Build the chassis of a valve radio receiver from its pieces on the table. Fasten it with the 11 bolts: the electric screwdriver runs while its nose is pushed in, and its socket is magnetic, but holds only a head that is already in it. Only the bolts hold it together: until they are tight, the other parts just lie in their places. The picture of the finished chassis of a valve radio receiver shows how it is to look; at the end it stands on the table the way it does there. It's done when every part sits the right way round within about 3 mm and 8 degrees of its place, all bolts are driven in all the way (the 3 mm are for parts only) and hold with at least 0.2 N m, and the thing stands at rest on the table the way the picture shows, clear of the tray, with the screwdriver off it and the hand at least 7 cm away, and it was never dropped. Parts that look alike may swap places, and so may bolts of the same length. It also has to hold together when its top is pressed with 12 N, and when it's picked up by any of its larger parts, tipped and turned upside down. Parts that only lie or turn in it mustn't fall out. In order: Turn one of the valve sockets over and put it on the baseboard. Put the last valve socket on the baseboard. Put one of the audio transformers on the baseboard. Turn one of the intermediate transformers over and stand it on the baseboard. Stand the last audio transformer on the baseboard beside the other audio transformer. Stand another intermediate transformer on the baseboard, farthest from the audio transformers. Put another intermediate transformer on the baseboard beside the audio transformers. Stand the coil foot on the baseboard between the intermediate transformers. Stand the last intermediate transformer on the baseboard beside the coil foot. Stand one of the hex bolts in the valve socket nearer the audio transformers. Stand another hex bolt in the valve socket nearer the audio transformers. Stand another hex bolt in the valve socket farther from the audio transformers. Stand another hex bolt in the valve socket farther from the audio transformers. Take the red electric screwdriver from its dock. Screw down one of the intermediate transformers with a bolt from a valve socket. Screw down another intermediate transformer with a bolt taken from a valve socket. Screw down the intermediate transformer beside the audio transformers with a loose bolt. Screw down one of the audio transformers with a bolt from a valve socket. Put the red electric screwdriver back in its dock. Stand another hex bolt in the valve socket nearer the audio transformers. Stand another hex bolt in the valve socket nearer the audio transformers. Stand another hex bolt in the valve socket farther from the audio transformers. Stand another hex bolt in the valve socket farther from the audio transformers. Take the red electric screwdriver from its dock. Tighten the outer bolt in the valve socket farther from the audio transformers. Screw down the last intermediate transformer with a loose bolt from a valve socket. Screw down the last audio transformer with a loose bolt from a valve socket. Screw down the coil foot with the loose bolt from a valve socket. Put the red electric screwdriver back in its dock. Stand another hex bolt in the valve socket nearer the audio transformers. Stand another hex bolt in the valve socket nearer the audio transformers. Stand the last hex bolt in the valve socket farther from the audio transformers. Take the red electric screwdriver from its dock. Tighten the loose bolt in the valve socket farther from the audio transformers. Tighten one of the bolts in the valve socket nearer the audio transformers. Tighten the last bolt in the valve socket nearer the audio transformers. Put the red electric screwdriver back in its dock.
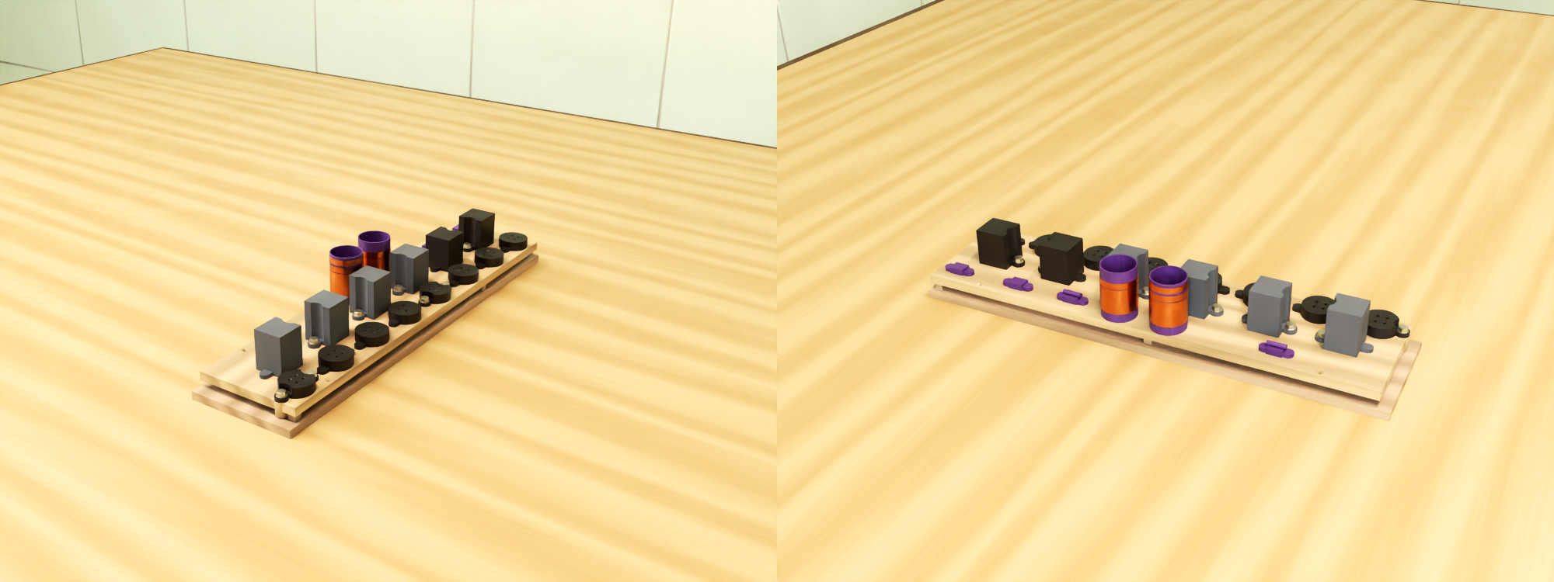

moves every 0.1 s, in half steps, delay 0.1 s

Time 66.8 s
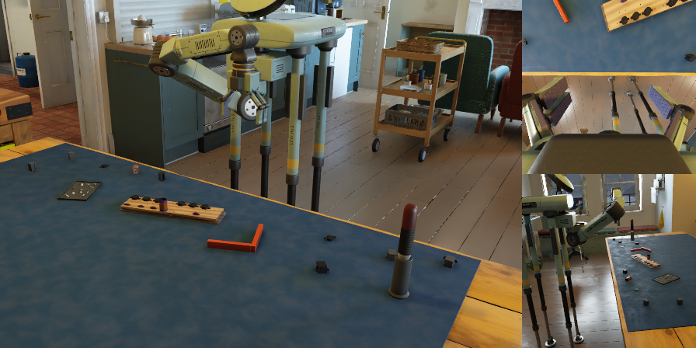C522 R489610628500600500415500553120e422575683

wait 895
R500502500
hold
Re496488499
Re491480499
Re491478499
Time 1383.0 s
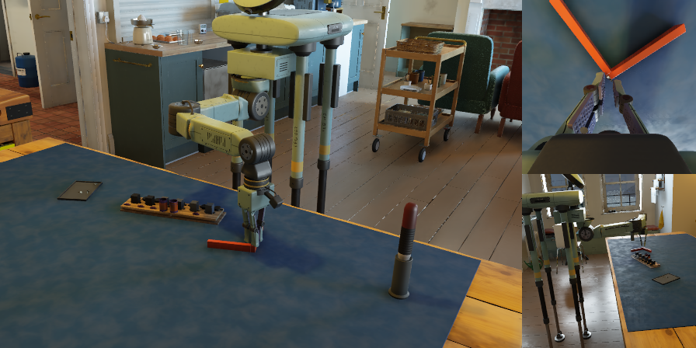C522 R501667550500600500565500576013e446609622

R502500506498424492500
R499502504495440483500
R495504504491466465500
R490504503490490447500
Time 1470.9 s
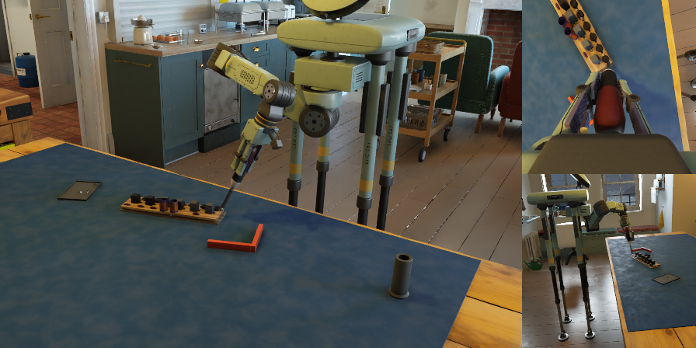C522 R491638602461592510569522568030e472574676

R484480503495500485500
R473470506494500475500
R464460507493500469500
R464452507493500471500
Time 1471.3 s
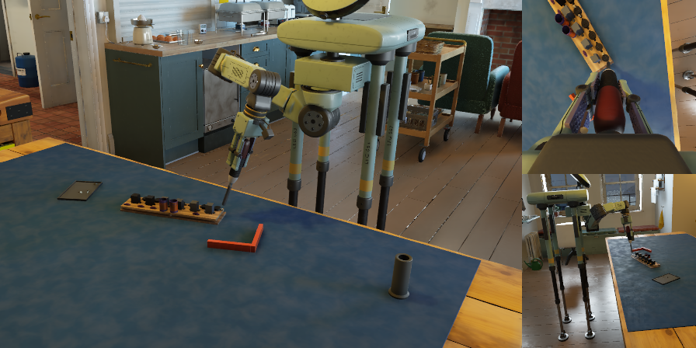C522 R486633603475597506572514568030e473579683

R467450508492504475500
R463462509493528483500
R456480513493552490500
R452494515493564490500
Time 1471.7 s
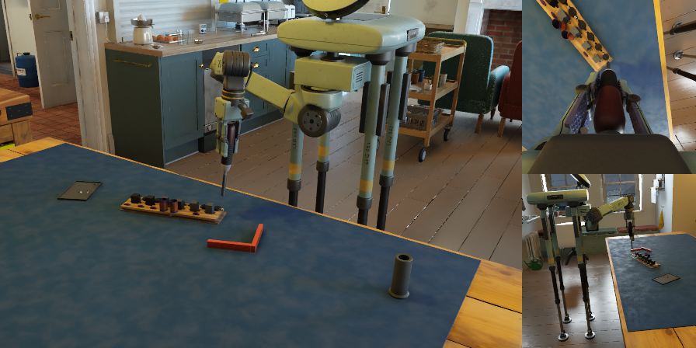C522 R478624605492600502583505556030e474585690

R452500515493566490500
R458506513495558491500
R470514511496544495500
R483520507499522498500
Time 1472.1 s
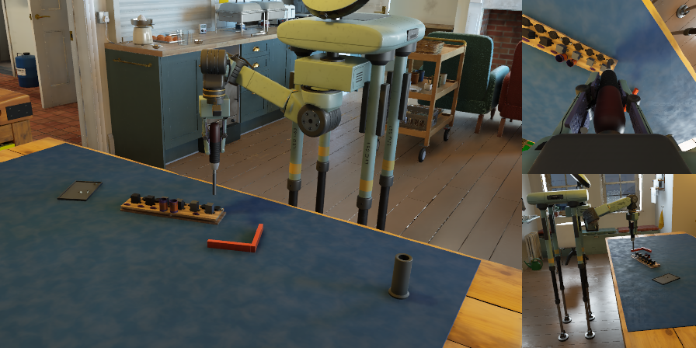C522 R468626608501600499599499511030e477584697

R492522502500508500500
R498514499
hold
hold
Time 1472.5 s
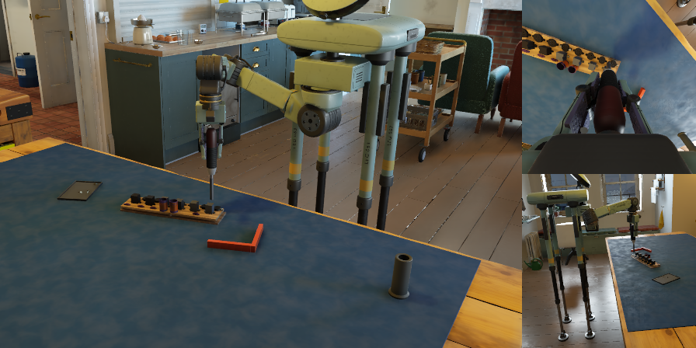C522 R467629608501600499600499507030e477586697

hold
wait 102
R502502499
R501506498
R503508495
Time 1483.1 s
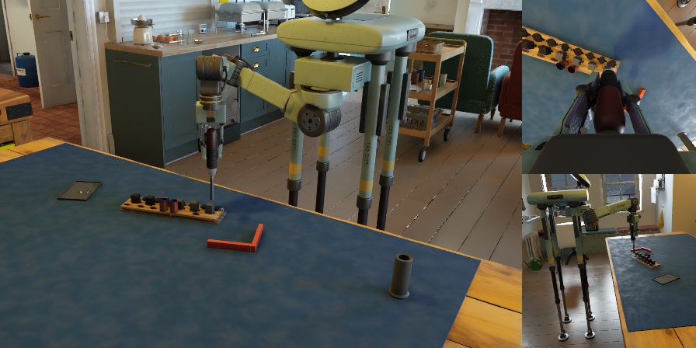C522 R467630608501600499600499508030e477586697

R503510495
R501510498
R501508498
R501508498
